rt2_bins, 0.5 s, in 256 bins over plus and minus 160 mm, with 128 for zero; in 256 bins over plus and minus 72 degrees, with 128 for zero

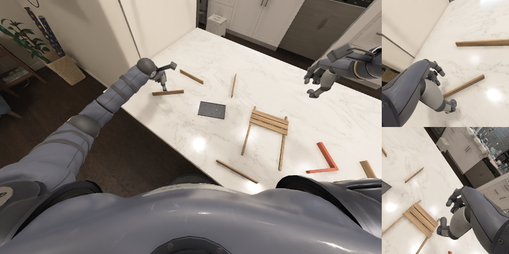R 419 -400 275, 0 0 -100, 98 -20 1, 17, tips 17 25 107, 17 69 108, 7 44 74, -10 40 66, -22 39 59. L 658 127 74, 1 -14 -99, -100 -9 0, 44, tips 15 -6 122, 16 -84 120, 6 -44 74, -10 -40 66, -21 -39 60. Base. Camera 114 -2 596, 46 -1 -89, -2 -100 0

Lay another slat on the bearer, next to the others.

0 128 128 128 128 128 128 210 128 128 128 128 128 128 128 128 128 128 128 128 128 128 128 129 128 110 128 128 128 219 129 113 119 129 140 124 128 128 128 128 128 128 128 128 128 128 128 128
